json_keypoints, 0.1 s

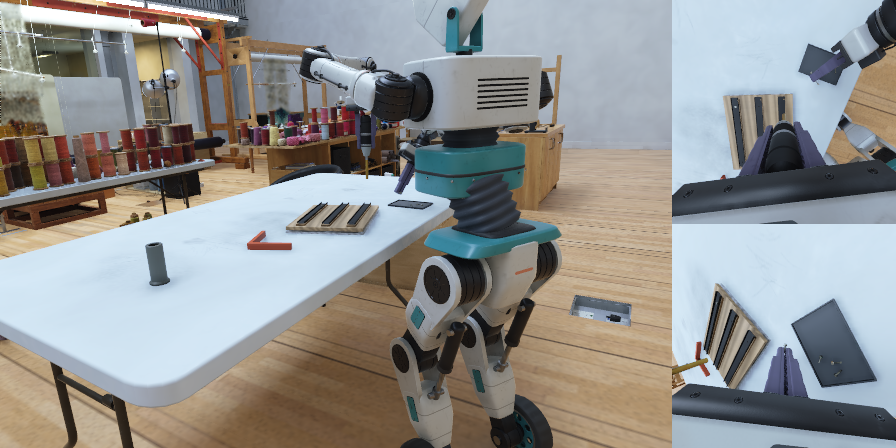R 510 -101 67, 1 56 -83, -21 -81 -55, 2. L 499 43 249, 0 1 -100, -57 -82 -1, 37. Base. Camera -877 878 409, 86 -44 -26, -47 -88 -5
{"right": {"points": [509.0, -168.8, 165.8, 512.1, -92.2, 72.8, 507.6, -110.0, 60.6]}, "left": {"points": [499.1, 41.9, 369.2, 482.7, 19.3, 249.0, 515.5, 66.1, 249.3]}, "base": [0.0, 0.0, 0.000]}

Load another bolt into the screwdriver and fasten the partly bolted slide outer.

{"right": {"points": [507.1, -168.8, 158.5, 507.3, -80.6, 76.7, 509.3, -95.3, 63.2]}, "left": {"points": [492.9, 35.7, 364.8, 483.8, 23.8, 244.8, 501.2, 48.5, 244.8]}, "base": [-0.2, 0.0, 0.000]}
